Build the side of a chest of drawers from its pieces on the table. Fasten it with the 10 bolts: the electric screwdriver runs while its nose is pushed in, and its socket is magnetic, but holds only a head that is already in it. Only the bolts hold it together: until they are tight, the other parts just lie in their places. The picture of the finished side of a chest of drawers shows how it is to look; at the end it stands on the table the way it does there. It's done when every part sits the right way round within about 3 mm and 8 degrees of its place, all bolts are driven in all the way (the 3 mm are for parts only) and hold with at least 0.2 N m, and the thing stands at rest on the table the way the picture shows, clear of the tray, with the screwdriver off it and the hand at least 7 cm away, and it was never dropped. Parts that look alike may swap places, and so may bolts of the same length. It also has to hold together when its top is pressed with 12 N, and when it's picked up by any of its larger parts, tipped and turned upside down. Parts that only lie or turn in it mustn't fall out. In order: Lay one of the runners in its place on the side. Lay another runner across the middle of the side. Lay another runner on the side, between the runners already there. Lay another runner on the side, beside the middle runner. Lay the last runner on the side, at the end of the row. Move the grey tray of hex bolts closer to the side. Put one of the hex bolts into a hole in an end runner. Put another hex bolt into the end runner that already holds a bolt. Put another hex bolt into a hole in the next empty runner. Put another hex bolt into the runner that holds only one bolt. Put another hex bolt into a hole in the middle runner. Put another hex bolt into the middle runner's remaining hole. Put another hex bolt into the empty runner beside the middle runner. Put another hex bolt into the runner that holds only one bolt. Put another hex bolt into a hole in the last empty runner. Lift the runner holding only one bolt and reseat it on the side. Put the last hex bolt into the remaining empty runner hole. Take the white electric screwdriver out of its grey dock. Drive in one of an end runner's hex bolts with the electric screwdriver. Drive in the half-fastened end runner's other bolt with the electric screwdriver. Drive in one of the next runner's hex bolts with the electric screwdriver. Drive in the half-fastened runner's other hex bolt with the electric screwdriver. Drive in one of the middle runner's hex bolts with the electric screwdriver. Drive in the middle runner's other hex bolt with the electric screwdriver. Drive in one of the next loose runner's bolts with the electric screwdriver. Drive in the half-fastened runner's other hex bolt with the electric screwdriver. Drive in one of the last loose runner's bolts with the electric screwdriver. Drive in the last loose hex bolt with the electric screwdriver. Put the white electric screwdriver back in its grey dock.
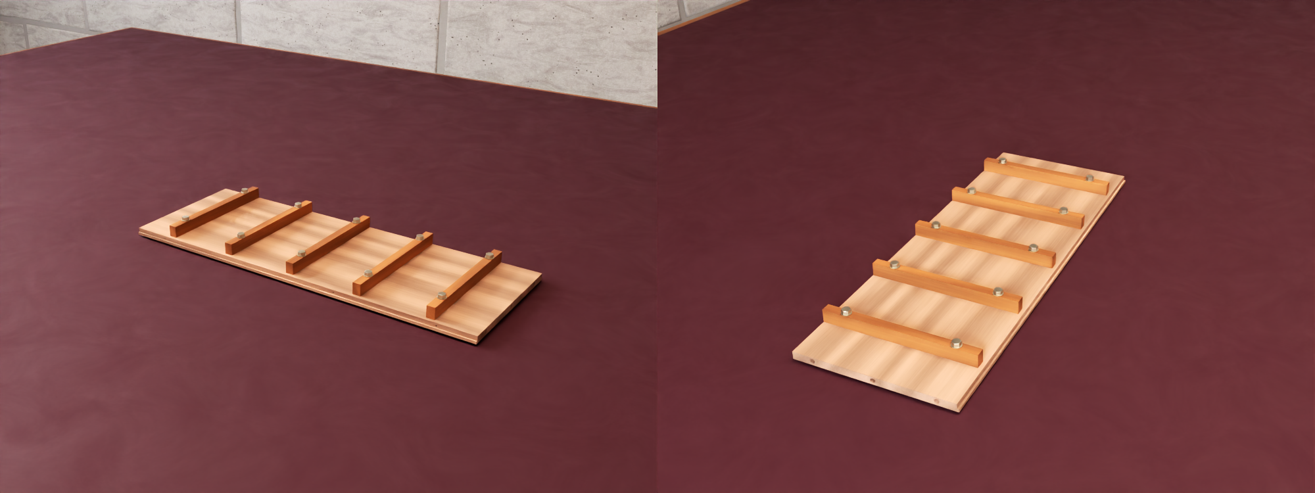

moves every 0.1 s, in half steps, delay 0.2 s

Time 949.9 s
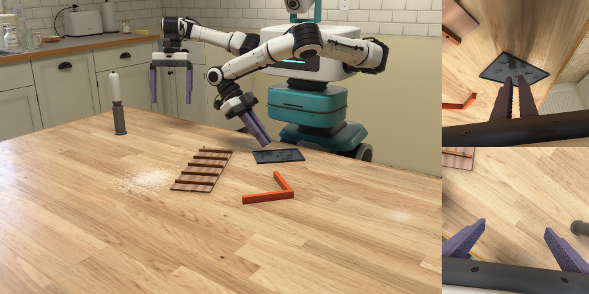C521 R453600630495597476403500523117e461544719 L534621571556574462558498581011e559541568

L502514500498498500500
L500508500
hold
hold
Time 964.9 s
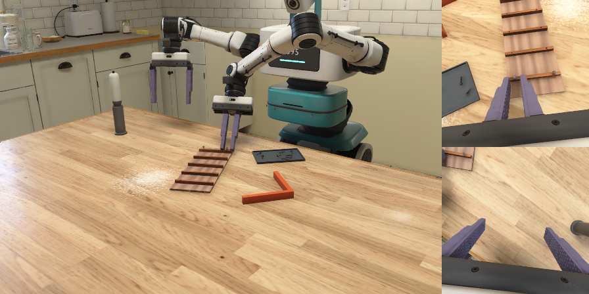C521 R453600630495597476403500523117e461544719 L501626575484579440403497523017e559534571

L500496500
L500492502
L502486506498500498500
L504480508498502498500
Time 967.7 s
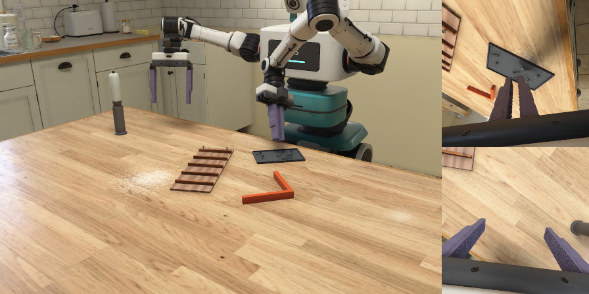C521 R453600630495597476403500523117e461544719 L542618573499574433582539542011e570522566

L528510497499532464500
L522514499499524472500
L514518498500516482500
L508520500500510490500
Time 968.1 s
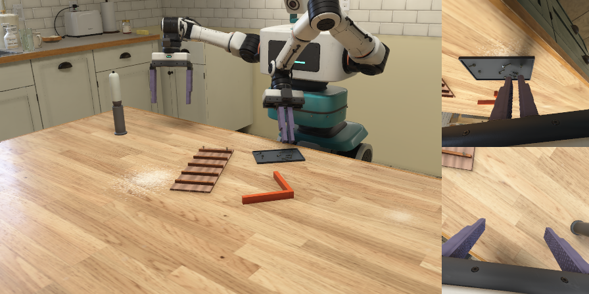C521 R453600630495597476403500523117e461545719 L549620572503572431599509514011e571522566

L504516500
L502512500
hold
L500502500
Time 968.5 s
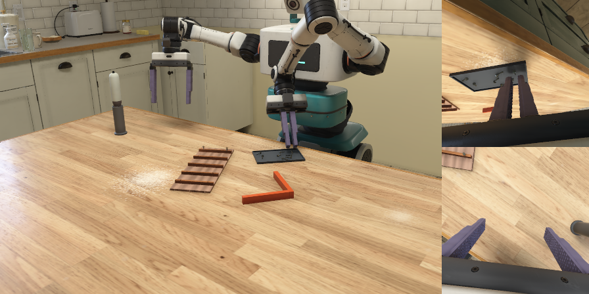C521 R453600630495597476403500523117e461545719 L552624571503572431600500505011e569524566

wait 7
L500502500
L500506500
L500508500
L500508500
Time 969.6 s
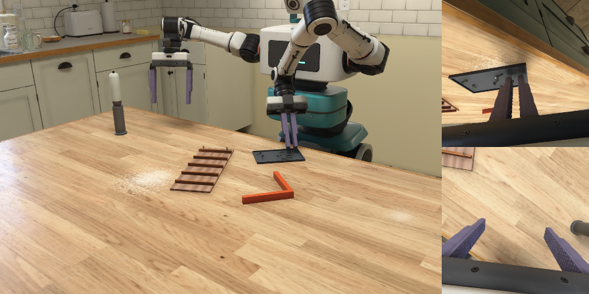C521 R453600630495597476403500523117e461545719 L552625571503572431600500505011e568525566

L500506500
L500504500
hold
L500502500
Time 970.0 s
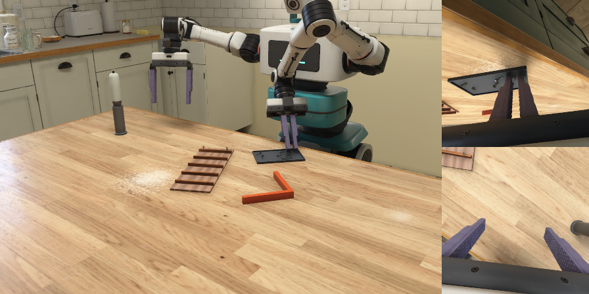C521 R453600630495597476403500523117e461545719 L552626571503572431600500505011e567526566

L500502500500500498495
hold
hold
hold
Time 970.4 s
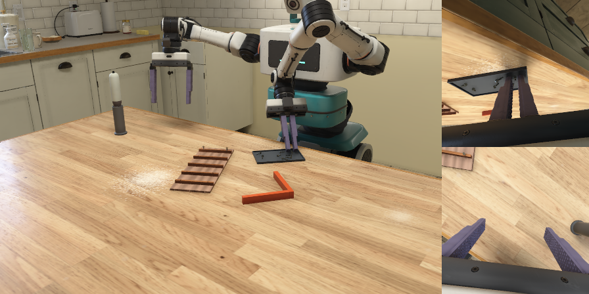C521 R453600630495597476403500523117e461545719 L552627571504572431600500505011e567526566

hold
hold
L500502500500500500497
L500502500500500500504
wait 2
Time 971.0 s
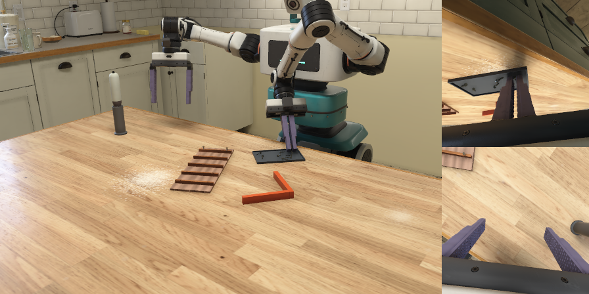C521 R453600630495597476403500523117e461545719 L551627571504572430600500505006e567526567

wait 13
L500498500
L500494500
L500484500500500502500
L498478500500498504500
L492476498500492508500
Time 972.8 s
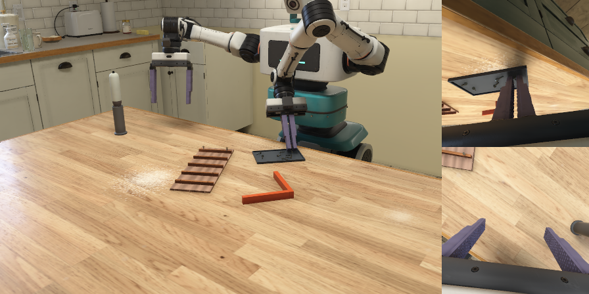C521 R453600630495597476403500523117e461545719 L552626571504572431600500505006e567526566

L486476498500486514500
L478480497501478524500
L472484493501470532500
L466490493501464538500
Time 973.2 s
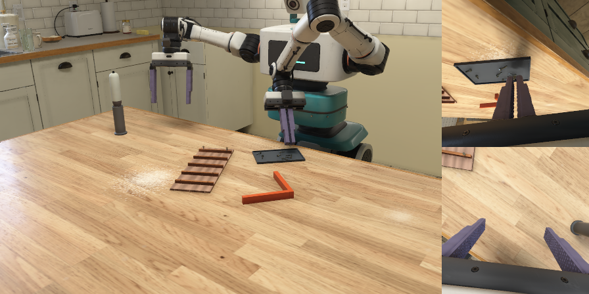C521 R453600630495597476403500523117e461545719 L549620571503572431599509513006e570523566

L462496493501460542500
L458498493501458546500
L458500493503456546500
L458500493503456546500
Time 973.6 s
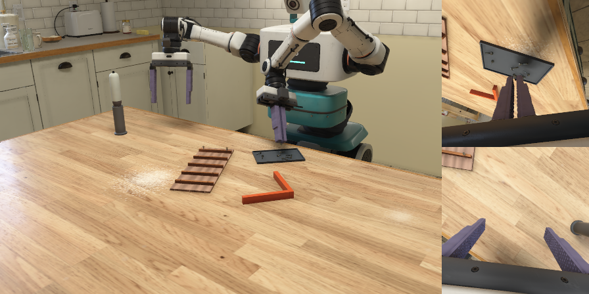C521 R453600630495597476403500523117e461545719 L542618569501573432584537541006e572522565

L458500493503456546500e496502502
L458498493503456546500
L458498491505456544500
L458500491505456544500
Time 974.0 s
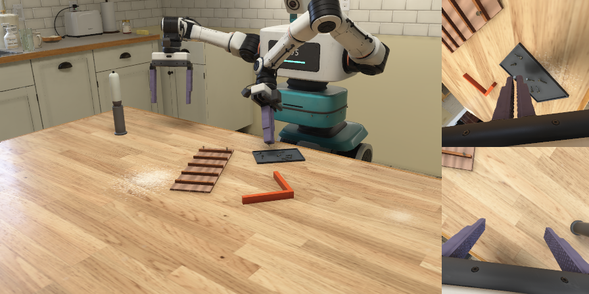C521 R453600630495597476403500523117e461545719 L532618568498575433547559565006e571523564

L458498491505454544500
L460498493505454544500
L460498493505454544500
L458498493507454544500
